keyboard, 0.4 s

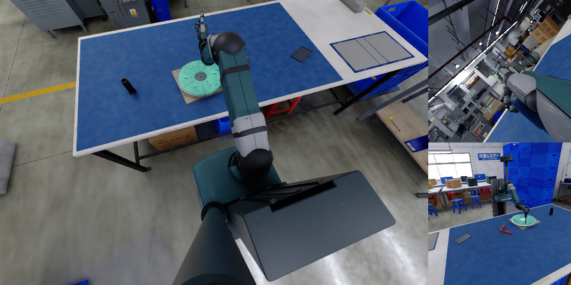R -121 503 896, -79 -5 61, 62 -4 79, 0, tips 65 95 80, 22 42 75, 5 42 77. Base. Camera 733, 0 93 36, 100 0 0

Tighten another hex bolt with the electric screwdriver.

> f8
